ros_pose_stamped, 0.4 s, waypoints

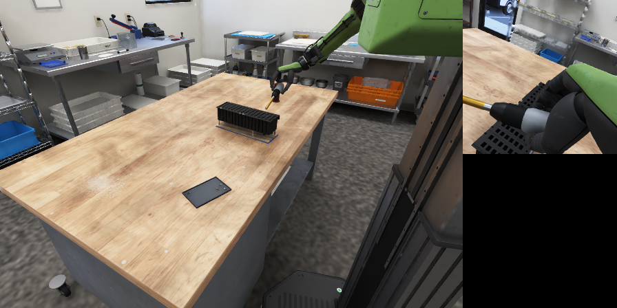R 280 -623 228, 26 27 -93, 96 -18 22, 27, tips 16 25 124, 24 69 125, 6 67 125, -10 43 56. Base. Camera 260 526 606, 17 -82 -54, -98 -20 0
pose: {position: {x: 0.2800, y: -0.6227, z: 0.2275}, orientation: {x: -0.744, y: -0.640, z: -0.190, w: 0.015}}
gripper: {position: 0.0274}
thumb: {thumb_x: 0.0159, thumb_y: 0.0253, thumb_z: 0.1241}
index: {index_x: 0.0239, index_y: 0.0687, index_z: 0.1252}
middle: {middle_x: 0.0062, middle_y: 0.0667, middle_z: 0.1253}
ring: {ring_x: -0.0099, ring_y: 0.0428, ring_z: 0.0562}
base: {forward: 0.0000, left: 0.0000, turn_left: 0.000}

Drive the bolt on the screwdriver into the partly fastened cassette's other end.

pose: {position: {x: 0.2795, y: -0.6223, z: 0.2632}, orientation: {x: -0.747, y: -0.638, z: -0.190, w: 0.011}}
gripper: {position: 0.0130}
thumb: {thumb_x: 0.0177, thumb_y: 0.0449, thumb_z: 0.1187}
index: {index_x: 0.0227, index_y: 0.0585, index_z: 0.1228}
middle: {middle_x: 0.0062, middle_y: 0.0578, middle_z: 0.1219}
